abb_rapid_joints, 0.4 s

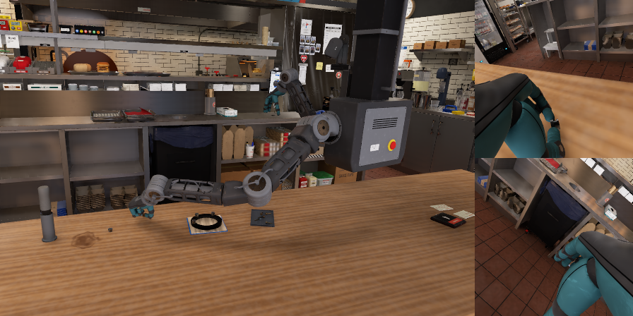R joints 63 -22 -16 84 -13 -115 19, 597 14 373, 0 0 -100, 100 -1 0, 96, tips 15 -12 123, 21 106 124, 4 106 125, -13 107 122. L joints -15 51 44 62 75 -53 -15, 370 803 15, 26 -21 -94, -79 -61 -8, 3, tips 17 -34 106, 19 -60 107, 7 -45 63, -10 -43 56. Torso joints 279. Base. Camera -889 1178 623, 81 -52 -27, -53 -85 3
T_ROB_R: MoveAbsJ [63.1,-22.3,-16.2,83.5,-13.0,-114.9,19.3], vmax, fine, tool0;
T_ROB_R: g_MoveTo 96.0;
T_ROB_R: Set_thumb [15.0,-12.0,123.1];
T_ROB_R: Set_index [21.1,105.7,124.2];
T_ROB_R: Set_middle [4.0,106.2,125.3];
T_ROB_R: Set_ring [-12.5,106.7,121.6];
T_ROB_L: MoveAbsJ [-15.5,50.9,43.6,62.1,74.7,-53.1,-14.6], vmax, fine, tool0;
T_ROB_L: g_MoveTo 3.1;
T_ROB_L: Set_thumb [17.3,-34.4,105.6];
T_ROB_L: Set_index [18.5,-60.1,106.8];
T_ROB_L: Set_middle [6.5,-45.0,62.5];
T_ROB_L: Set_ring [-9.9,-43.1,55.9];
Set_torso [279.4];
Set_base [0.0,0.0,0.0];

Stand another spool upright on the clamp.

T_ROB_L: MoveAbsJ [-26.3,43.2,52.2,78.3,74.9,-51.3,-26.6], vmax, fine, tool0;
T_ROB_L: g_MoveTo 0.5;
T_ROB_L: Set_thumb [18.3,-40.3,103.5];
T_ROB_L: Set_index [19.5,-54.2,105.0];
T_ROB_L: Set_middle [6.6,-45.0,62.4];
T_ROB_L: Set_ring [-9.9,-42.6,55.7];
Set_base [-0.2,0.1,0.0];
